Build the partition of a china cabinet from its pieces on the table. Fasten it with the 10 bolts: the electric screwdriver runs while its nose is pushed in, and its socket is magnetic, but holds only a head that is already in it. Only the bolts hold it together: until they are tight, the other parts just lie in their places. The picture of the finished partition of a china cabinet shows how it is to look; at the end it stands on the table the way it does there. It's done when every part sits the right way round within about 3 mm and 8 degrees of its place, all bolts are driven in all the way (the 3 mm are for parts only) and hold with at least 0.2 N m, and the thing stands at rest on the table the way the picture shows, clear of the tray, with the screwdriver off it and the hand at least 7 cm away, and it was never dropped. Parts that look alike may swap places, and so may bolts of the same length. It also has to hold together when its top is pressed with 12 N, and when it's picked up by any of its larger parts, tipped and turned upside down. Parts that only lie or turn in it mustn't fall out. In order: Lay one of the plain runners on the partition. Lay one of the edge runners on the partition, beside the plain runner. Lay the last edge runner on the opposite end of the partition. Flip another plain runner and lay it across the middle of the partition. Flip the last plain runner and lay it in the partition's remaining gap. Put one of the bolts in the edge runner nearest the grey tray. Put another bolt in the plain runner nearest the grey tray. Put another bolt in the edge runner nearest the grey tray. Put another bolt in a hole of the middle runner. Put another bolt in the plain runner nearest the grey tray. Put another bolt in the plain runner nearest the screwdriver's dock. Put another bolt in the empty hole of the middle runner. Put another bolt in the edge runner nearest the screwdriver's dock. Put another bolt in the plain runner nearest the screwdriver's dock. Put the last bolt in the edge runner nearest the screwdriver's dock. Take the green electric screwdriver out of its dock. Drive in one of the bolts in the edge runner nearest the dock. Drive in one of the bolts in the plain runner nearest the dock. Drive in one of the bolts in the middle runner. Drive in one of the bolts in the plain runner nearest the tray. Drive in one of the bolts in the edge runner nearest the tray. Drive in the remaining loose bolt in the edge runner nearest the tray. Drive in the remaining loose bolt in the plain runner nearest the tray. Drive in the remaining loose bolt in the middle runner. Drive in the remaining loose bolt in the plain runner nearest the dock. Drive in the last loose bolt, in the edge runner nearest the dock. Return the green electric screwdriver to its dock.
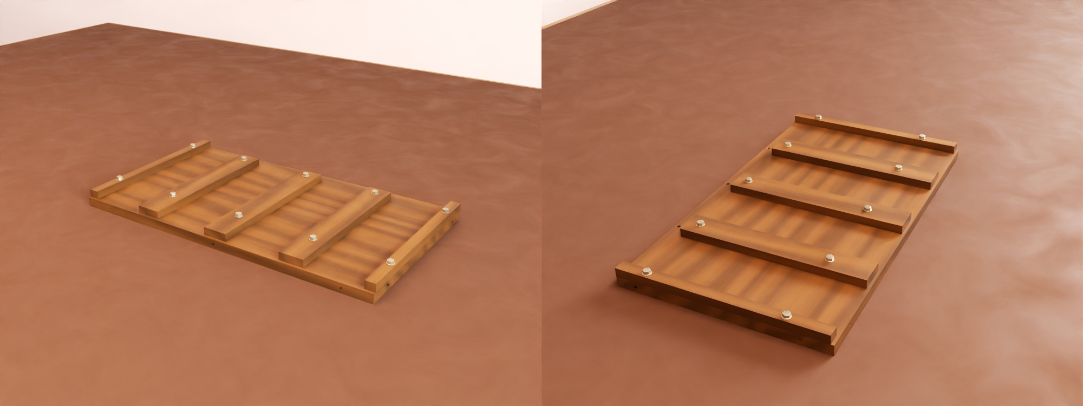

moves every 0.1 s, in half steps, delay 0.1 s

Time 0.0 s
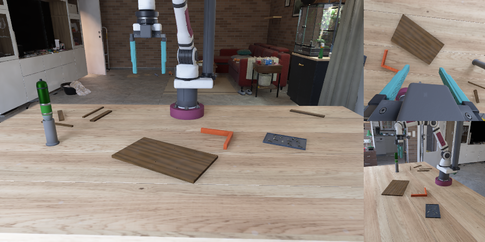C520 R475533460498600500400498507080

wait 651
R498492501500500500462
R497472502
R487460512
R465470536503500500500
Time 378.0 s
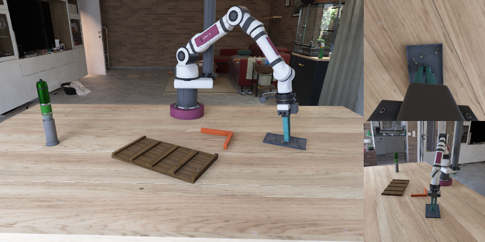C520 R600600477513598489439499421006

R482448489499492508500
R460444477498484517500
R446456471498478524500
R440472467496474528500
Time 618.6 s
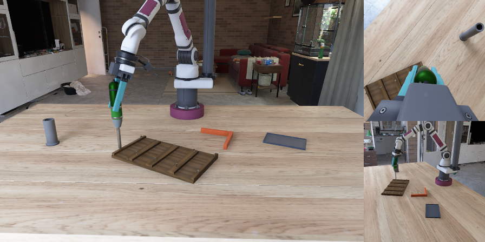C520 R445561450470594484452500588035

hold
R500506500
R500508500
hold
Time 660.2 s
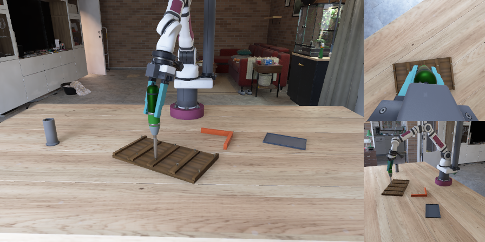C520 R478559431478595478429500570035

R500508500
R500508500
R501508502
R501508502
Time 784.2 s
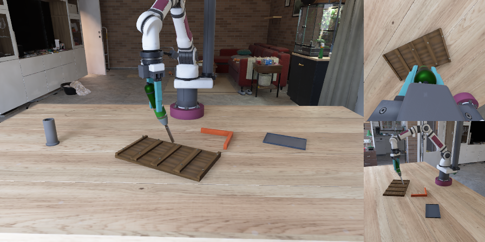C520 R480560448503600505449497586035

R494474545489512528500
R492478546488512527500
R491484544487512522500
R490492543487510520500
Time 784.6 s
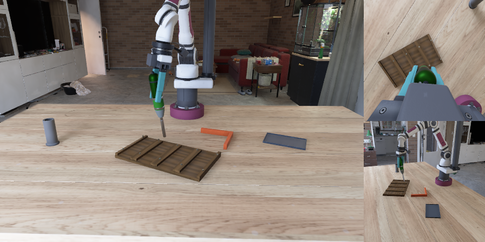C520 R478554457480598496458495590035

R490498537490508513500
R492504529492508509500
R495512516
R500516507498502501500
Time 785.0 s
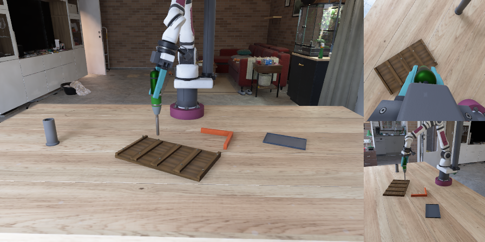C520 R476554465469594488464500593035

hold
R501500502
hold
hold
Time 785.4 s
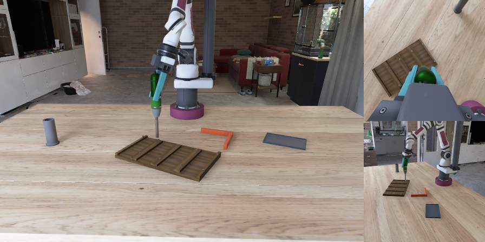C520 R476556466469594488465500594035

R500498500
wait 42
R501500502
R504502502
R505504504
R504506502502500499500
R501508502
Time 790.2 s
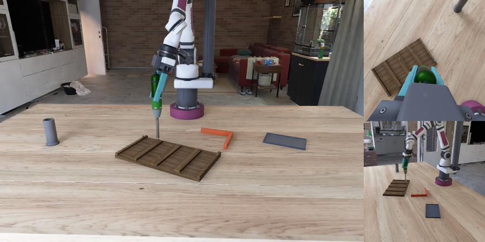C520 R476557466468594488465500594035

R500508500
R501506502
R501506502
R501508502
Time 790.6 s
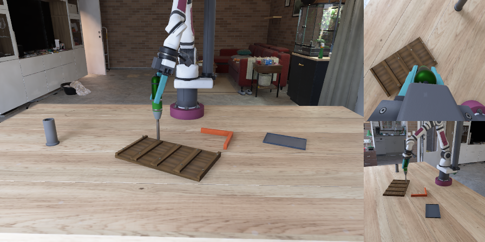C520 R477559467469594488465500594035

R500508500
R500508500
R500508500
R500508500
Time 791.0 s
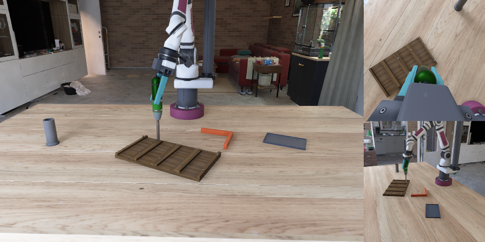C520 R477559467468594489465499594035

R500508500
hold
R501506502
hold
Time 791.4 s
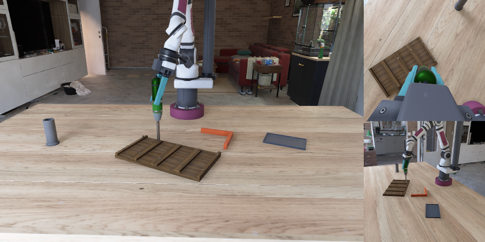C520 R477560467469594489465500594035

R500506500
hold
hold
hold
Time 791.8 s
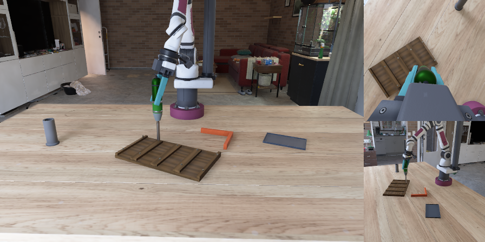C520 R477560467469594489465500594035

hold
R500506500
hold
R500506500
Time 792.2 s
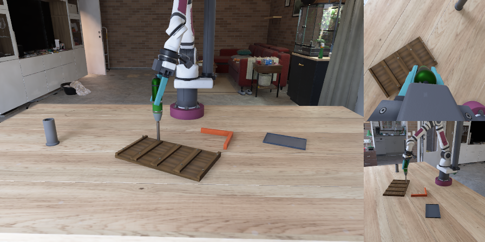C520 R477560467469594489465500594035

hold
R500506500
hold
R500506500
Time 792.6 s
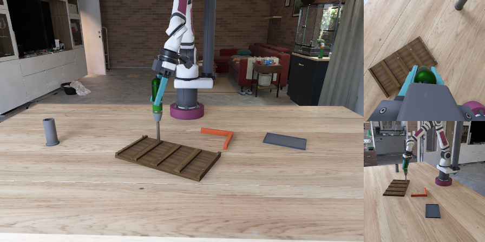C520 R477561466469594489465500594035

hold
hold
R500506500
hold
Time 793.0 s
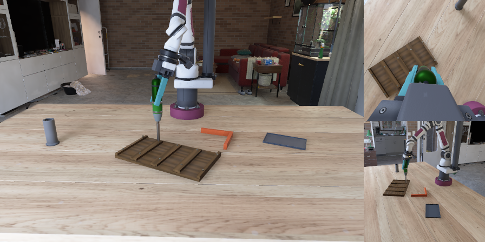C520 R477561466469594489465499594035

hold
R498506501
hold
R500506500
